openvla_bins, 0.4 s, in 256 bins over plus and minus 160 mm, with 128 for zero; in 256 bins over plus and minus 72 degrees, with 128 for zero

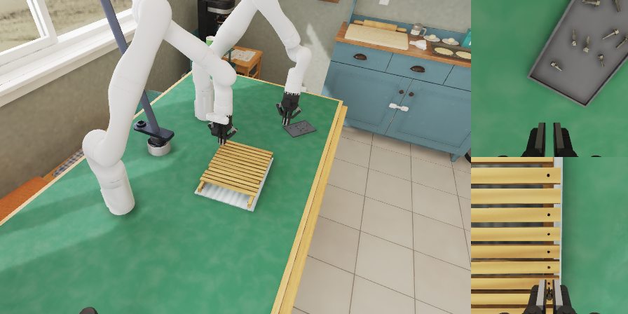R -57 -76 1254, -5 74 68, -94 -26 21, 6. L 249 -181 1420, -11 86 50, 85 34 -40, 8. Camera 889, 5 -74 -67

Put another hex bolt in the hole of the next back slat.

128 128 128 128 128 128 11 141 124 136 138 96 104 27
